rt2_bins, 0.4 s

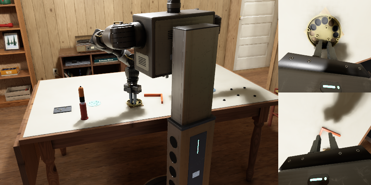R 428 -220 919, -1 0 -100, -100 -9 0, 26. L 408 51 796, 1 0 -100, -88 -47 -1, 17. Base. Camera -957 744 1509, 81 -44 -39, -49 -87 -3

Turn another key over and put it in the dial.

0 128 128 128 128 128 128 194 128 128 125 128 128 128 229 128 128 128
